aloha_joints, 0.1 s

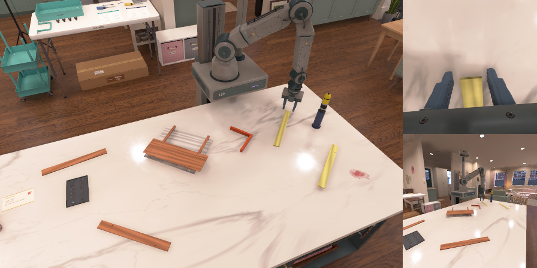R joints -57 51 3 123 -23 6 127, 258 337 22, 0 0 -100, 71 70 0, 46. Torso joints 591. Base. Camera 1232 -590 1047, -66 25 -70, 37 93 -1
[-0.994, 0.895, 0.052, 2.151, -0.399, 0.108, 2.218, 0.42, 0.591, 0.000, 0.000, 0.000]

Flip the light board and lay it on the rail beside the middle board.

[-0.924, 0.851, 0.068, 2.178, -0.416, 0.129, 2.175, 0.47, 0.591, 0.000, 0.000, 0.000]
